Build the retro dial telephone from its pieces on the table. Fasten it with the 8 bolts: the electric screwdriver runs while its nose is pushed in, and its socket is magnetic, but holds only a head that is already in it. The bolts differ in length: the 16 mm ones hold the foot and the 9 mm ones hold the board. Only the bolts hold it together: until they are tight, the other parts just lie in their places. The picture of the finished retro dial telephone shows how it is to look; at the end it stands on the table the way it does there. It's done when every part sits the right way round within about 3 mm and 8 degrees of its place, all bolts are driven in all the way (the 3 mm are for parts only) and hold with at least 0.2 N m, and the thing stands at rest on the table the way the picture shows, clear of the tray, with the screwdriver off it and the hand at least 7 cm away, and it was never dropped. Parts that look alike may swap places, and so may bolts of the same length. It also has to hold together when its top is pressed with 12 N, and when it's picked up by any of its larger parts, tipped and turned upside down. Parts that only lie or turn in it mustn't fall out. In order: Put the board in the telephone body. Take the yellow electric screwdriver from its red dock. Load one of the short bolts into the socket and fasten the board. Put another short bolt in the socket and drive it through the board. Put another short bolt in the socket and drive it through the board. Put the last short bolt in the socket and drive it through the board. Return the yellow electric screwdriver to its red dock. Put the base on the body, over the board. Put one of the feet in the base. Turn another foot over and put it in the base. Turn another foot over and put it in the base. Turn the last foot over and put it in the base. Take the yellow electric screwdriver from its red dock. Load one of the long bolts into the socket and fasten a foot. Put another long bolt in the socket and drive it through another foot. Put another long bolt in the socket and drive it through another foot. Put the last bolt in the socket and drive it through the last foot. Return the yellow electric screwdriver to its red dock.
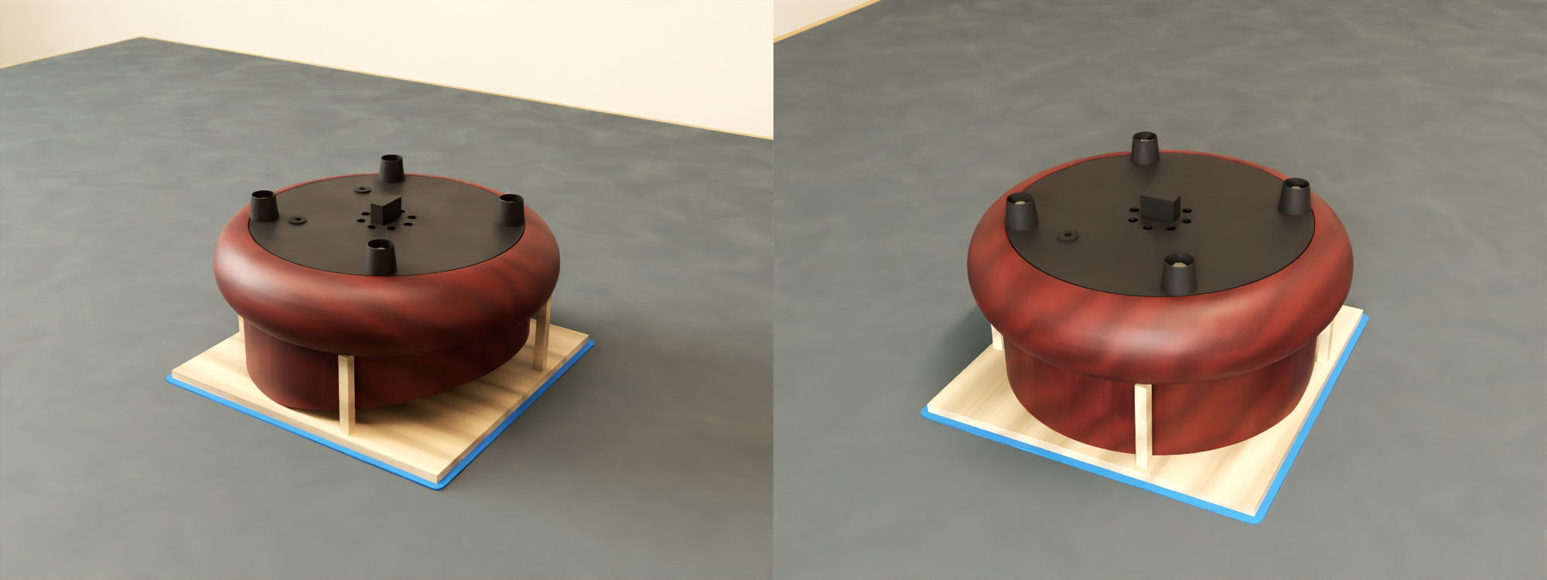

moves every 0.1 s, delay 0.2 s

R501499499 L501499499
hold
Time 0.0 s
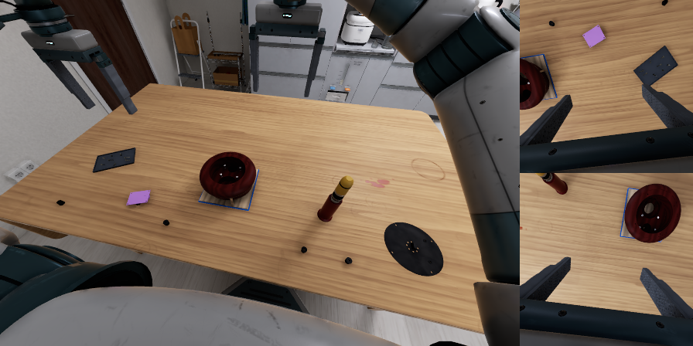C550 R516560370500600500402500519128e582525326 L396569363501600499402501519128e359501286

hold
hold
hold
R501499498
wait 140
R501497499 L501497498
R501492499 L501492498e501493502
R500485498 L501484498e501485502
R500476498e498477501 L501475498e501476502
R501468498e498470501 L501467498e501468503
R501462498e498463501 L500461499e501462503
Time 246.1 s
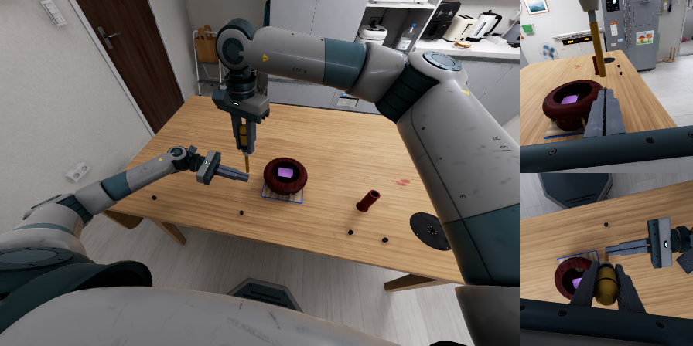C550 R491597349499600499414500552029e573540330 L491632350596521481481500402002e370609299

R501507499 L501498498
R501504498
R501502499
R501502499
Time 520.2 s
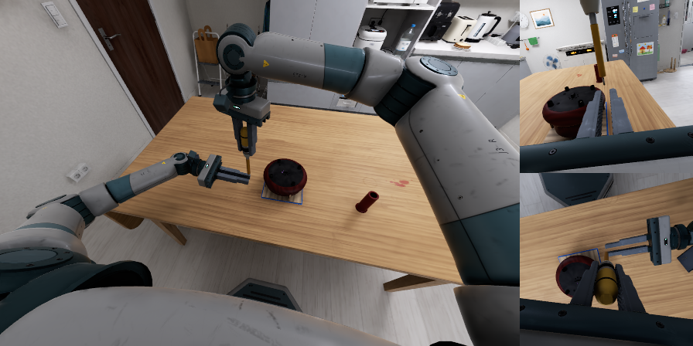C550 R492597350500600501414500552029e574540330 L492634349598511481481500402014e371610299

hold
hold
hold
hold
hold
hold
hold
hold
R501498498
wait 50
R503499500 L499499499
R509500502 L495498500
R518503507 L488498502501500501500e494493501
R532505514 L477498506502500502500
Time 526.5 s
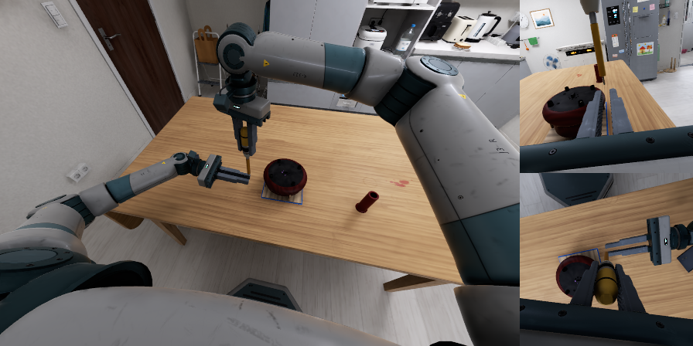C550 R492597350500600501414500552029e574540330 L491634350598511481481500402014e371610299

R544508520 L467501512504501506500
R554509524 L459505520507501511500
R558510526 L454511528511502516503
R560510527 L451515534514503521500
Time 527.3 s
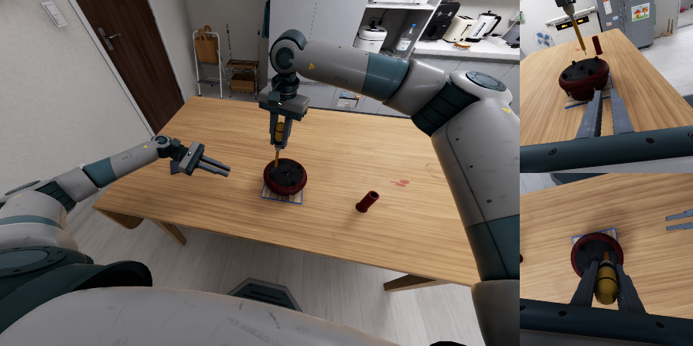C550 R522602365500600500414500552029e597545325 L467639364589542482475513404011e365595303

R558511525 L447519539516507527500
R548513520 L446519539515508527500e509480523
R536515515 L446518540515509527500
R522514509 L445518540514510527500
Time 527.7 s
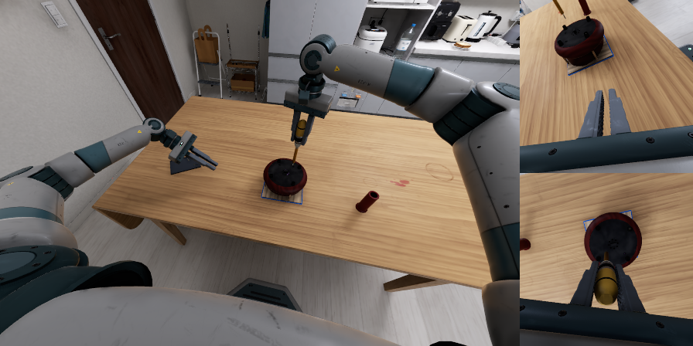C550 R540607373500600500414500552029e608548321 L450646377572567486463520409010e366589309

R511510504 L444518541513510528500
R504505501 L444517541513511528500
R502502499 L444515541512511528500
L444514541511512528500
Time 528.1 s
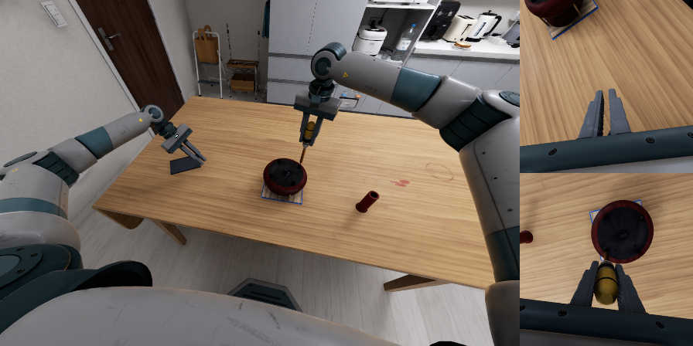C550 R545611376500600501414500552029e610551320 L432652390549587490448520417010e370584316

L445513541510512528500
L447513540509512528500
L452511536508511525500
L462508528506509520500
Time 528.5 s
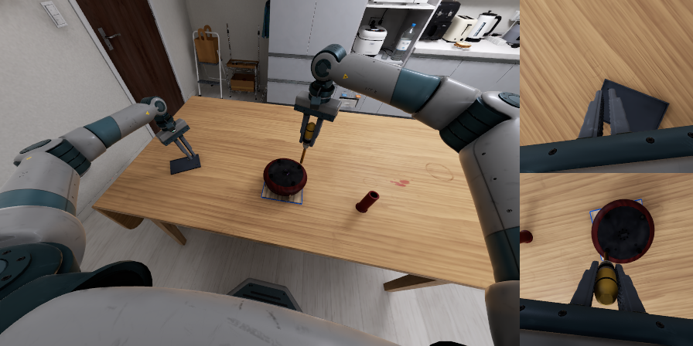C550 R546611376500600501414500552029e610551320 L414657403520598496433511427010e376581324

L474505519504506514500
L486502510503503509500
hold
hold
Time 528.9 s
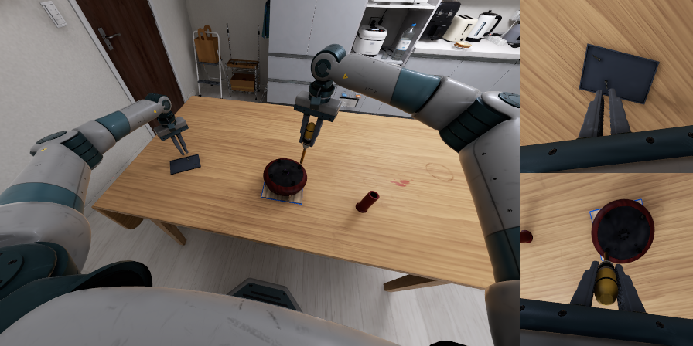C551 R546611376500600501414500552029e610551320 L404659410502600500426501433010e381580328

hold
hold
hold
hold
hold
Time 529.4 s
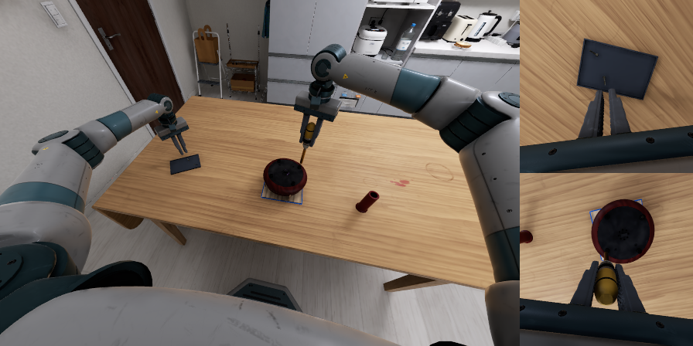C550 R546611376500600501414500552029e610551320 L403660411500600501426501433010e381580328

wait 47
L501500498
R500500499 L503504496
R500503499 L506510493
R500506498 L508517490500501500500
R501507498 L509521489
R501506498 L507521492
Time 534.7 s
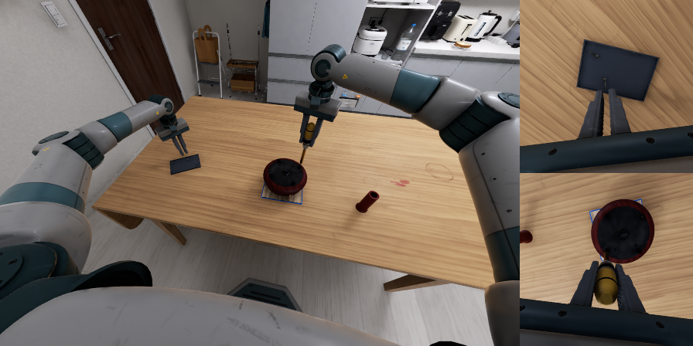C550 R545612376500600501414500552029e610551320 L404662410500600501426501433010e381581327

R501505498 L505517495
R500503499 L503511497
R500502499 L501506498
R500502499
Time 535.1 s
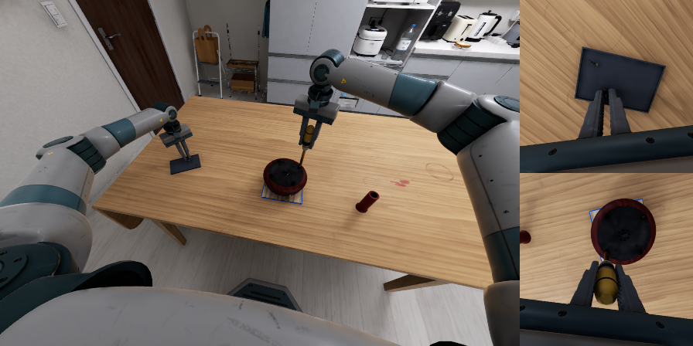C550 R546614376500600501414500552029e610553320 L406668408500600500426501433010e381584327

hold
L501499499
R501502499 L501498499500500500490
hold
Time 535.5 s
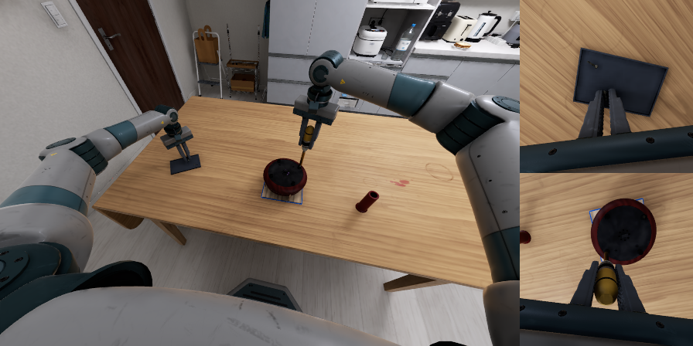C550 R545614376501600501414500552029e610553320 L406670408501600500426501433010e381584327

hold
hold
hold
hold
L501499499
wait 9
L501496499
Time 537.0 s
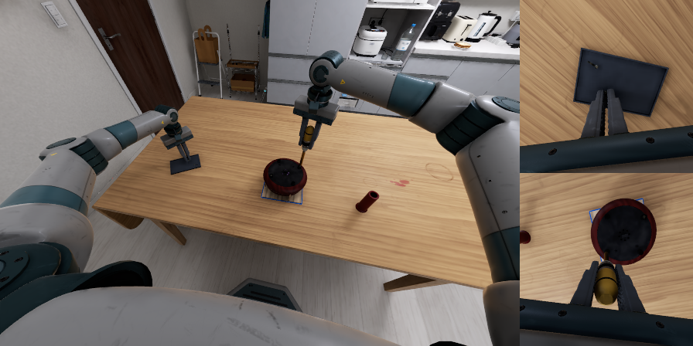C550 R546615376501600501414500552029e610553320 L406670408501600500426501433006e381584327

L501493498
L502492496
L502492494
L502497494
L502502494
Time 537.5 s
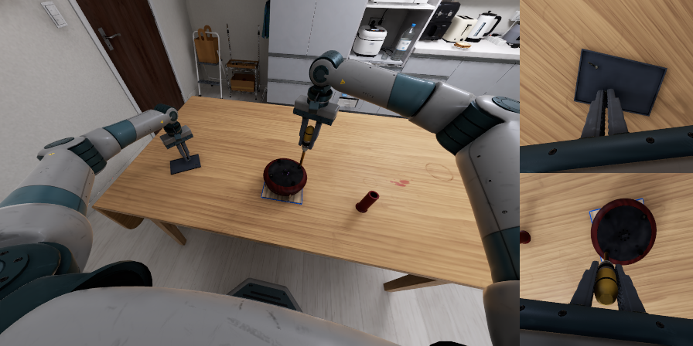C550 R546615376501600501414500552029e610553320 L407668407501600500426501433006e380584327

L502505496
L502505497
hold
L501501499500500500514
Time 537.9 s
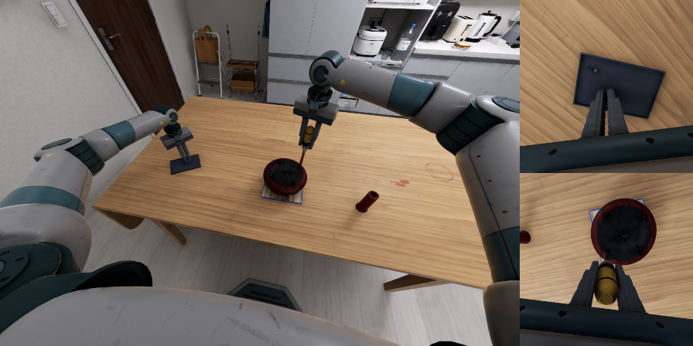C550 R546615376501600501414500552029e610553320 L407669406501600500426501433006e380584326

L500499499500500500504
hold
hold
hold
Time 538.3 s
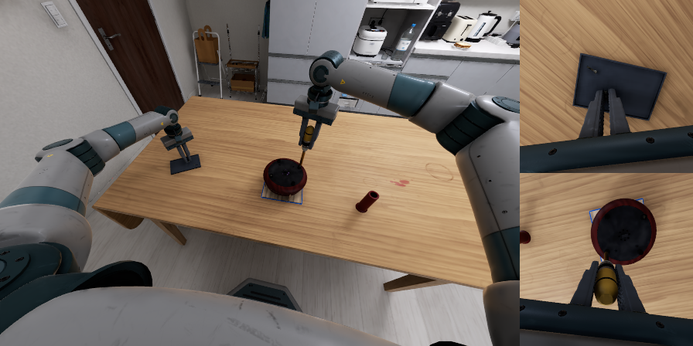C550 R546615376501600501414500552029e610553320 L407670406501600500426501433010e380584326

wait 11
L500498501
L499498502
L498498503
L497498503
L498499502
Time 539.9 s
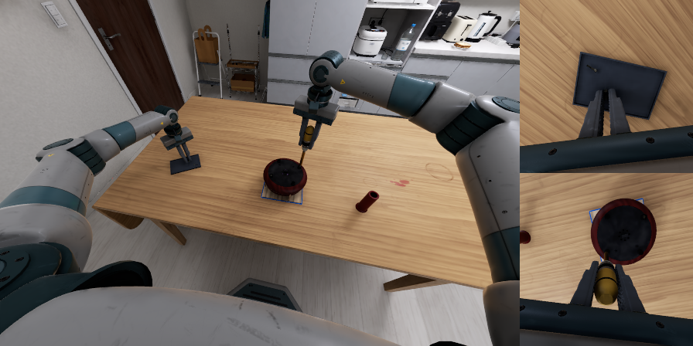C550 R546615376501600501414500552029e610553320 L406670406501600500426501433010e380584326

hold
hold
hold
L500499499500500500503
L500499499500500500503
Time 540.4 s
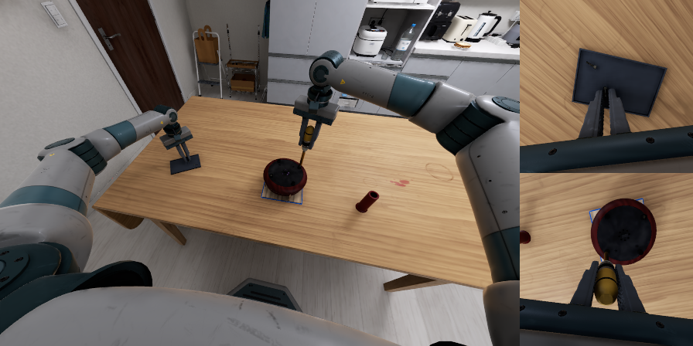C550 R546615376501600501414500552029e610553320 L406670407501600500426501433010e381584327

L501499499500500500494
hold
hold
hold
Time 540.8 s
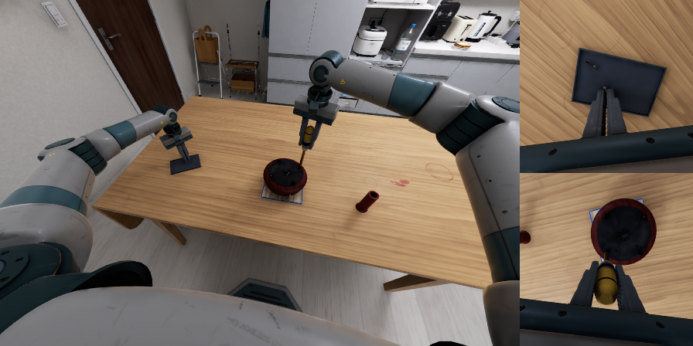C550 R546615376501600501414500552029e610553320 L406670407501600500426501433004e381584327

hold
L501498498
L502498497
L502498496
L502498496
L502498497
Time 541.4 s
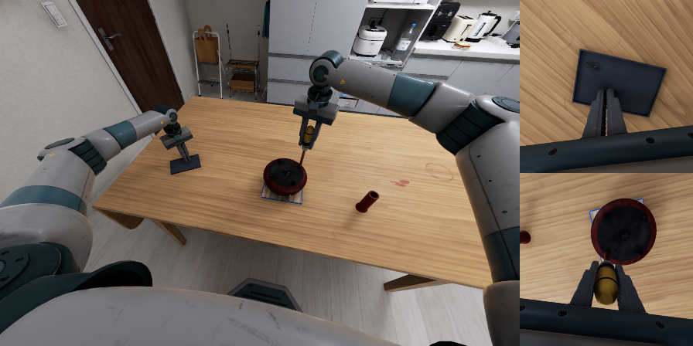C550 R546615376501600501414500552029e610553320 L406670407501600500426501433004e381584327

hold
hold
L501499499500500500495
hold
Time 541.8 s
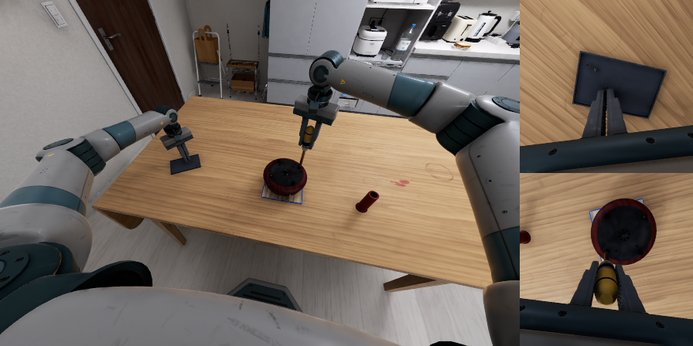C550 R546615376501600501414500552029e610553320 L406669406501600500426501433004e380584326

hold
hold
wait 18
R500500499
R500498499
